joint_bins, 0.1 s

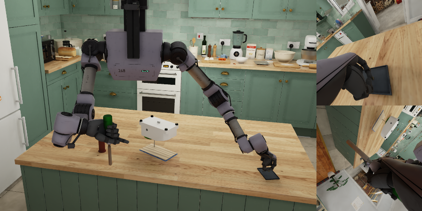R joints 34 1 65 -105 104 -5, 553 -7 378, 42 90 -13, -88 36 -32, 0, tips 33 78 94, 26 110 121, 5 37 67, -11 32 64, -25 27 66. L joints -15 43 57 15 -66 119, 158 735 26, 1 -1 -100, 58 -81 1, 0, tips 15 -40 108, 21 -51 110, 5 -43 68, -12 -41 60, -27 -39 54. Torso joints 576. Base. Camera 1612 174 901, -94 -3 -33, -4 100 1

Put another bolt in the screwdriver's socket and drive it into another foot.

122 122 141 125 131 135 0 128 128 128 128 128 128 128 128 128 128 128 128 128 128 128 117 134 146 140 126 127 0 128 128 128 128 128 128 128 128 128 128 128 128 128 128 128 128 128 128 128
